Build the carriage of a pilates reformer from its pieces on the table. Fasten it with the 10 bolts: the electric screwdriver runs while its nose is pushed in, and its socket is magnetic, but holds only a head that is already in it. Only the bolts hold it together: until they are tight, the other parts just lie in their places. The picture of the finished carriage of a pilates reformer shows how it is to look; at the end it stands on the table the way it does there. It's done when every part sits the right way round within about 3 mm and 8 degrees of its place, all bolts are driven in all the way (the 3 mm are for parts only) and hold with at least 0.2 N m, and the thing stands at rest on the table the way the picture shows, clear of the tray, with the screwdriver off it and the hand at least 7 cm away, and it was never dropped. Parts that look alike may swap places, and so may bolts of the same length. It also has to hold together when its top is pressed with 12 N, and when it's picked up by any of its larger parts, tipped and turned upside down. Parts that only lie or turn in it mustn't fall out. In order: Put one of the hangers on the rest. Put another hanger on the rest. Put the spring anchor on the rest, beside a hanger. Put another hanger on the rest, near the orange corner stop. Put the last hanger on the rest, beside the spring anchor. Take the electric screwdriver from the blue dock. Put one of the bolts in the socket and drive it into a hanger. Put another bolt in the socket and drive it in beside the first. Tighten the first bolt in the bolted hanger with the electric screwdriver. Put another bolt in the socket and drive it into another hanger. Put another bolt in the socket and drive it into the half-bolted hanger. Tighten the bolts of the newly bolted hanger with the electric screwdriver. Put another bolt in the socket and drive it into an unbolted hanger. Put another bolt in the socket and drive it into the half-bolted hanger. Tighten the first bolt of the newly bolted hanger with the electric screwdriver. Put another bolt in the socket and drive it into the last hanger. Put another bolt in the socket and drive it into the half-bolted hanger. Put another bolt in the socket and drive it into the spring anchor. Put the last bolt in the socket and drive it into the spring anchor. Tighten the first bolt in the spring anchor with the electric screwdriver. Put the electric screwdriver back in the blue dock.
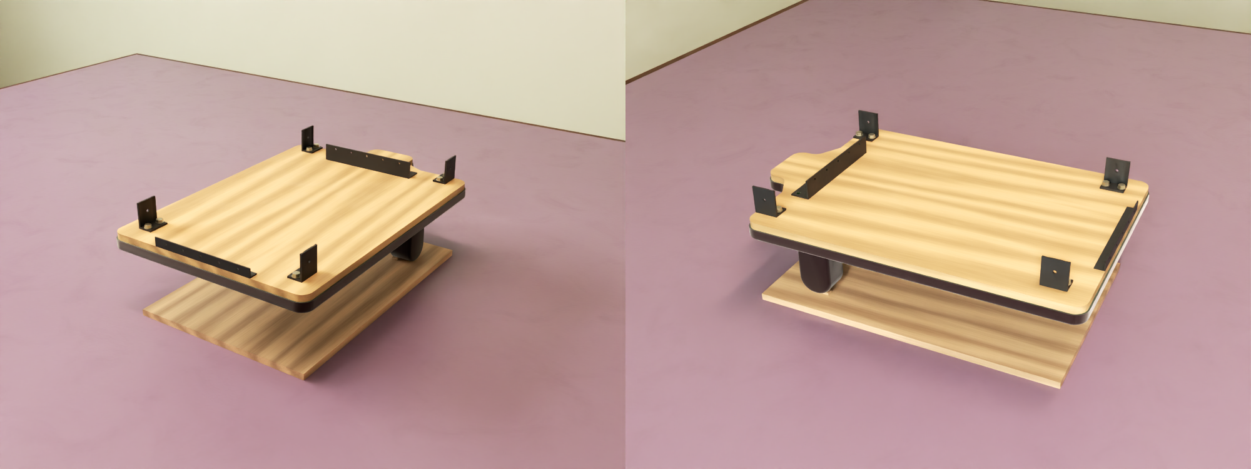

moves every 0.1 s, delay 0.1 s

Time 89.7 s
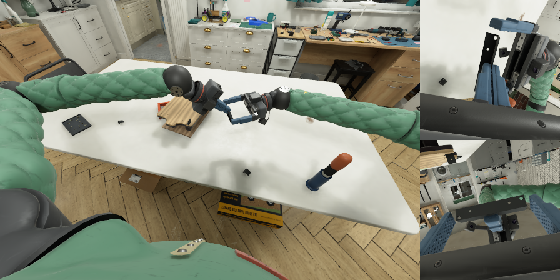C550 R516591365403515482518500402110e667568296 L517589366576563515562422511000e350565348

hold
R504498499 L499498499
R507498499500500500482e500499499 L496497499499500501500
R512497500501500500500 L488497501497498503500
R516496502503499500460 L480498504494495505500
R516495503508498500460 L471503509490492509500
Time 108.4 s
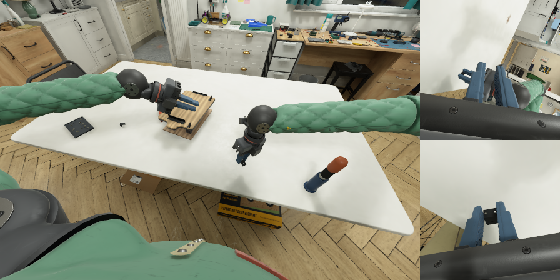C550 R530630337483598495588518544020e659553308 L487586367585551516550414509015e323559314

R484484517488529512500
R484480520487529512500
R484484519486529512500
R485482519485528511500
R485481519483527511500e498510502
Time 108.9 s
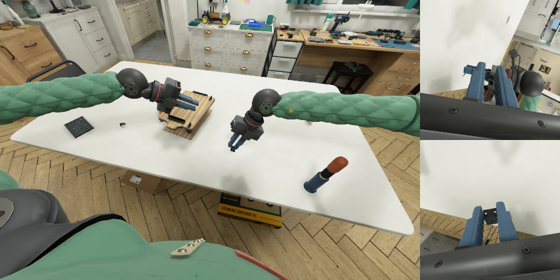C550 R522620346460591490592540492020e661557306 L487585367585551516550414509015e323559313

R485481518482525511500
R485481517480524511500
R485480518479524511500
R486483517479522510500
R486482517479520509500
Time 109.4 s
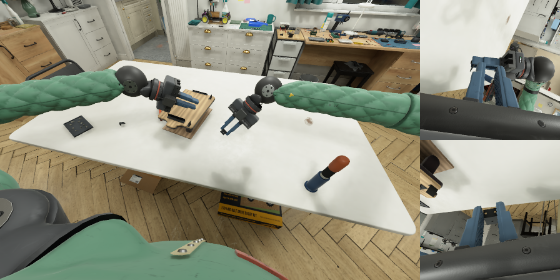C550 R513608358435575486562541434020e660561307 L487584367585551516550414509015e322558313

R487483516479518508500 L504501499
R489485515481515507500 L507503500
R491486513482513507500 L512506500
R492488510484512506500 L516507501
R493489508486510505500 L517508501e513508520
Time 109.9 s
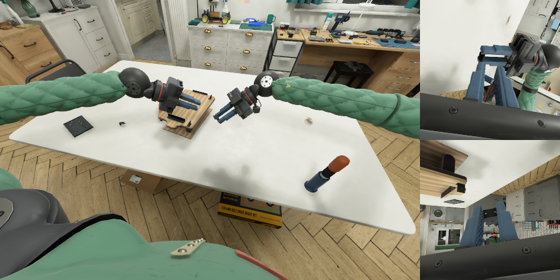C550 R506600367421559484532517407020e657565309 L489586368585551516550414509015e324560316

R494490506488508505500 L516507501
R495492504492505503500 L512504501
R497495503495503502500 L508503500
R499496501498502501500 L504500499
R500498499 L502499499
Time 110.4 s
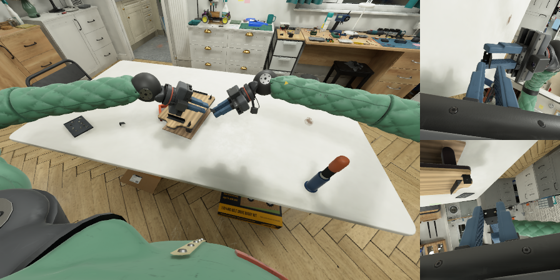C550 R503597370415551484519501402020e655567310 L496589369585551516550414509015e329563323

R501498498500500500500
hold
hold
R500499499
hold
hold
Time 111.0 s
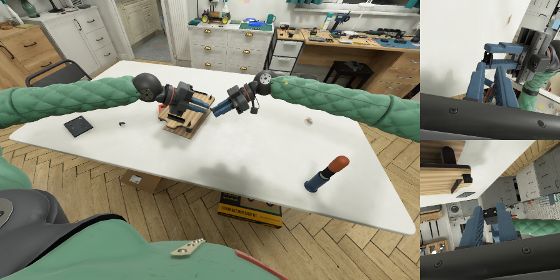C550 R503597371415550484518500402020e655567310 L496590369585551516550414509015e329564323

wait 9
L504500499
L507502500
L510504501
L512505501499500499500
L510504500
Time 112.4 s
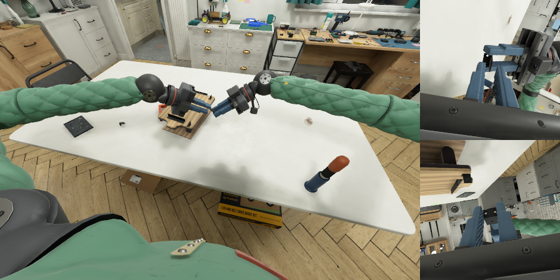C550 R503597371415550484518500402020e655567311 L498591369585551516550414509015e331565326

L507502500
L504500499
hold
hold
L501499499501500500485
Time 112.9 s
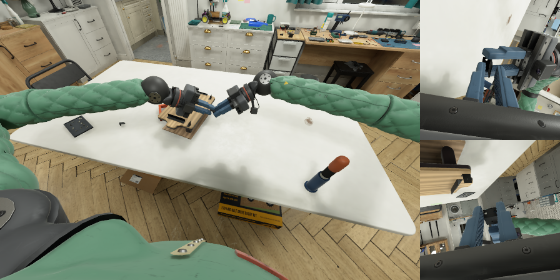C550 R503597371415550484518500402020e655567311 L502593370585550516549413510015e333567328

hold
hold
hold
hold
L501499498500500500500
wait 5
R501498499500500501516
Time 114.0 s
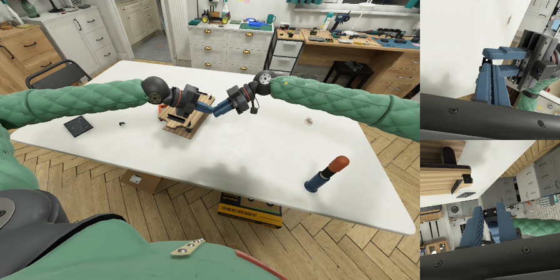C550 R503597371415550484518500402020e655567311 L502593370585550516549413509001e333567328

hold
hold
L501498499
hold
R504497499 L498497499501500501500
R508494499500500500495 L495496500502501501500
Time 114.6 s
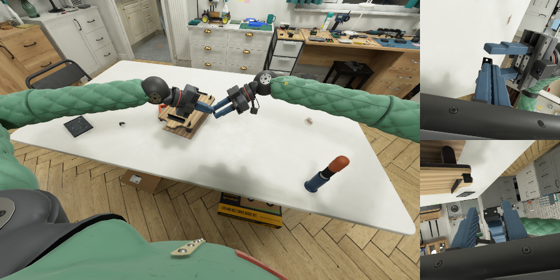C550 R503597371415550484518500402036e655567310 L502593370585550516549413509001e333567328

R513490500502499500500 L492496502505504503500
R516488501505499500486 L490497506510507505500
R517488501510498501500 L489499512515511508500
R516488499516496502493 L489501517519514511500
R511490497522494502500 L491502521522517513500
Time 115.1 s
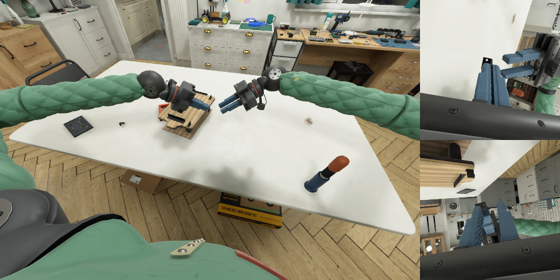C550 R510592372415551487521510403015e660566306 L496592374582555515557419487001e331565327

R507491495527492502500 L491504524523519513500
R504492495530491502500 L491504523523520513500e509497513
R504493495530492501500 L491504521522520513500
R504492494530492500500 L490504522522521513500
R504492493530492499500 L490504523522522513500
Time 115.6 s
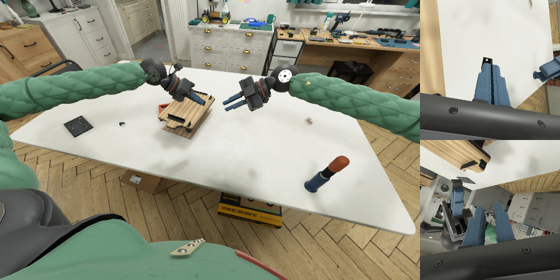C550 R513588370414552501533557425015e664568299 L491595387572568513559449437001e334563331

R504493494529492498500 L491504522521523513500
R504493495527492498500e505502493 L491504521519523513500
R503494496525493498500 L491504522518524513500e514499516
R503494496523494497500 L492504522518525512500
R503495496519495497500 L493503521517525512500
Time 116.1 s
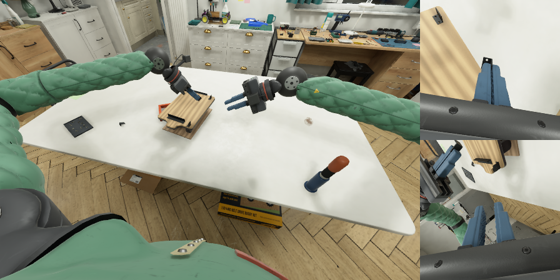C550 R515586368415551514543582463015e668568294 L486598399561578510534485407001e339563337

R502498496514496498500 L491505521517526512500
R501496498510497499500 L491504523516527512500
R501497498506499499500 L491504523515527512500e516498517
L491504522514527511500
L490503522513528511500
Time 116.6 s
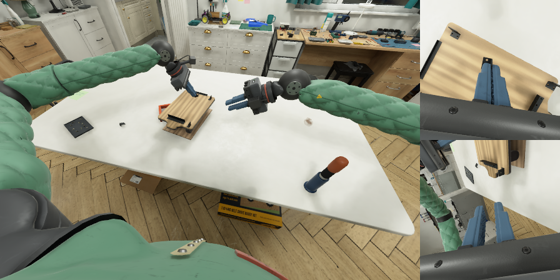C550 R516585367416550521549586487015e670568292 L480602412547588508480519404001e345562343

L490503522512529511500
L491504523511529511500
L491504523510529511500e519498518
L492503522509529511500
L491501522509529510500
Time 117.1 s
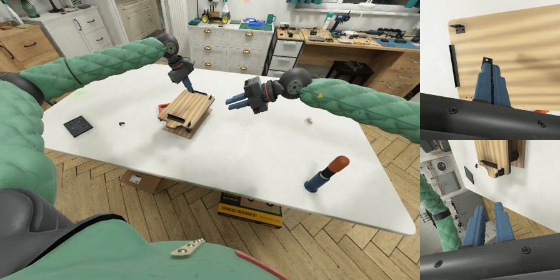C550 R516584367416550521549586487015e670567292 L476604424534594505434527430001e353560350

L491501521507529509500
L490503520506527509500e519497515
L491503520505527509500
L492502519504526508500
L493503516503523507500
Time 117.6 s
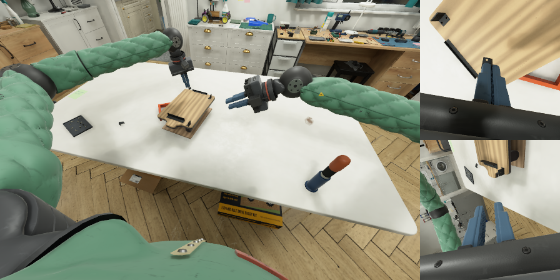C550 R515583367416550521549586487015e670567292 L470605436519598502405519477001e360557356

L494502514503522507500
L493501513502520506500
L494500512501518505500e517497511
L495500512501517505500
L496500511501517505500
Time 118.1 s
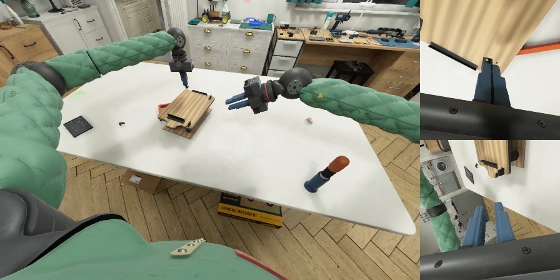C550 R515584366416550521548586487015e670568291 L466609445507600500402507520001e366558360

L496504510501516505500
L497506509501513504500
L498510506500509503500
L498512503500505502500
L499513500
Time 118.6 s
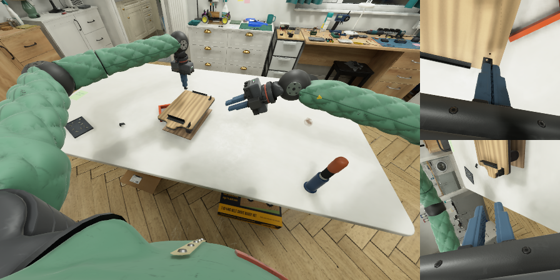C550 R515585366416550521548586487015e670568291 L464613450500600500409500542001e370558363

L500510499501501500500
L501507499
L501502499
hold
hold
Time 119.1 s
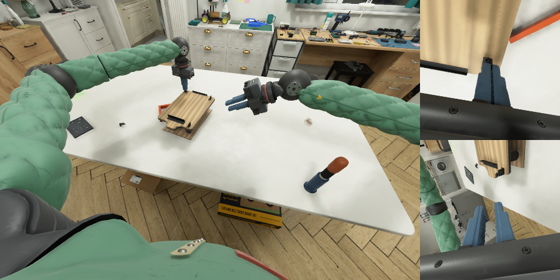C550 R515585366416550521548586487015e670568291 L464618450500600500410499544001e371560363

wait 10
L500499499
L500500499
L499502499
L499503500
L500502499500499500500
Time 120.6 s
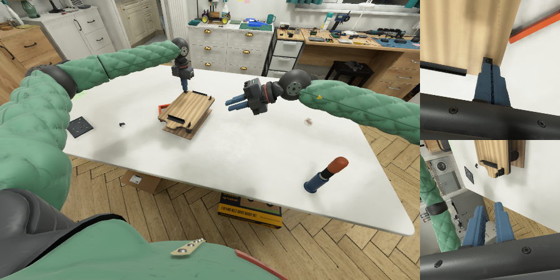C550 R515585366416550521548586487015e670568291 L463619450500600500410499544001e371560363

L501500499
hold
hold
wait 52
L501499499501500500514
L501499499501500500512
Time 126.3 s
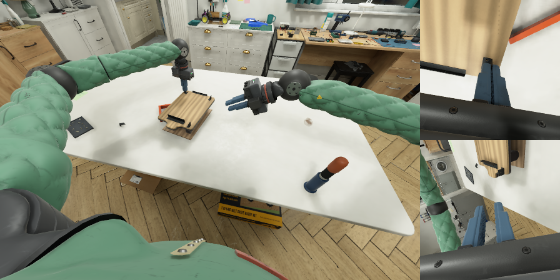C550 R515585366416550521548586487015e670568291 L463620451500600500410500543001e371561363

hold
hold
L500497498
R499499498 L500494498
R498498498500499500500 L500490499
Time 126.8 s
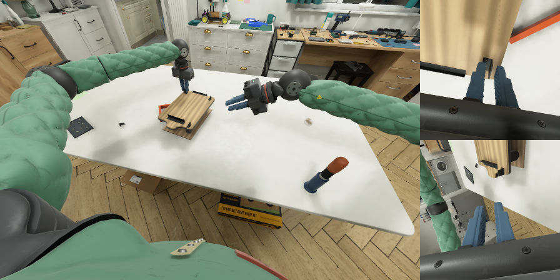C550 R515585366416550521548586487015e670568291 L463620450500600501410499543015e370561363

R497498498 L498484498500498500500
R497499498 L495481496500495500510
R497499497 L489481492500489500500
R498499497501500500500 L483486488500483500519
L475493484499476500500
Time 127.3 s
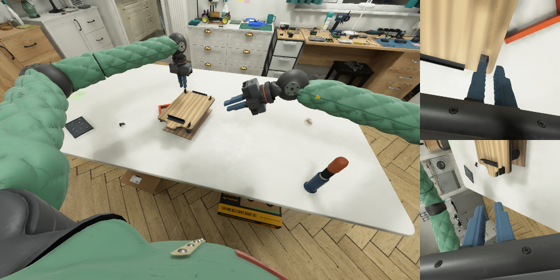C550 R514585366416550520549586487015e669568292 L462614449500600501407499538013e368559361

L470498481499471500503e479500485
L466502479500467500500
L465504478500467500500
L465506479499467500500
L466506480499467500500
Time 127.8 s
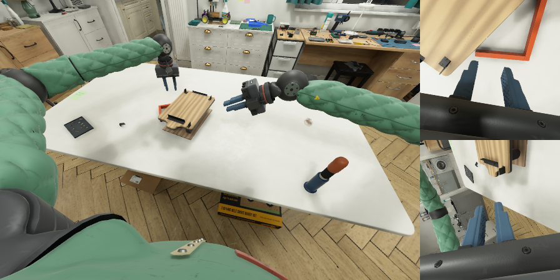C550 R514585366416550521549586488015e669568292 L444613439500600501402500482035e353558351

L465507480500466500500e478501478
L465507480500466500500
L466506479500467500500
L466507479499467500500
L467505479499467500500
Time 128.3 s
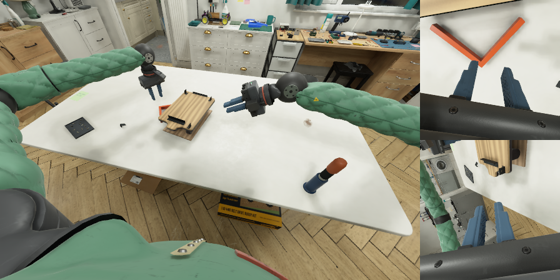C550 R514587366416550521549586488015e669569292 L425619429500600501431501428035e339560336

L467505478500466500500
L466505478500466500500
L466506478500467500500
L466506478500467500500
L468505478499469500500
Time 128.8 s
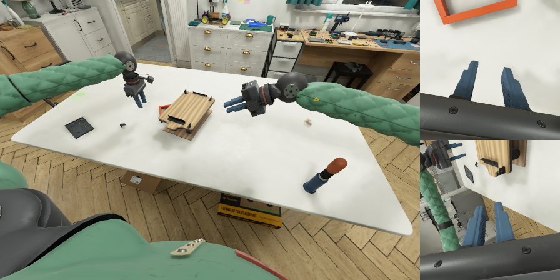C550 R514586366416550521549586488015e669569292 L407623419500600501487501401035e327558320

L468503479499470500500
L471503482500472500500
L474503484500474500500
L476503485500477500500
L478504486500479500500
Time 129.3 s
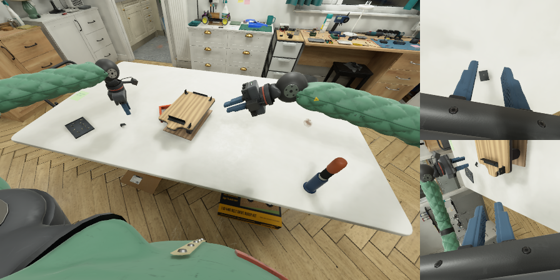C550 R514586366416550521549586488015e670569293 L391626409500600501540501408035e318555306

L481503487500481500500
L484502489499484501500
L487502491499488501500
L490502493500491500500
L494500495500494500500
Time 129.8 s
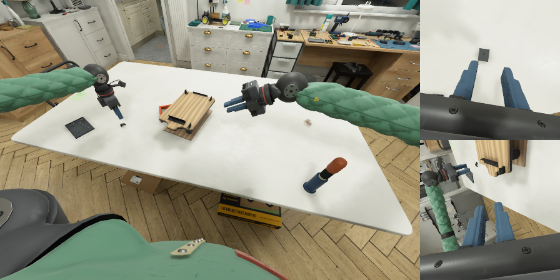C550 R514587367416550521549586488015e670569293 L381629403500600500567500426035e315553297

hold
hold
hold
L500498499501500500500
hold
hold
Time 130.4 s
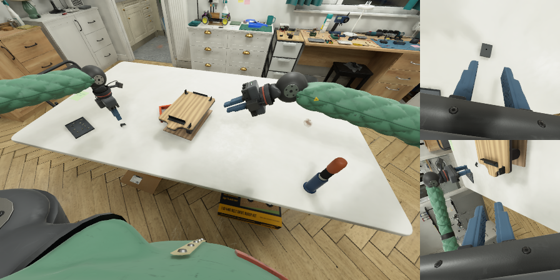C550 R514587367416550521549586488015e670569293 L379629402500600500571501430035e314552295

hold
hold
hold
L501498499
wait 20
L499501499
L498505499
L496512498
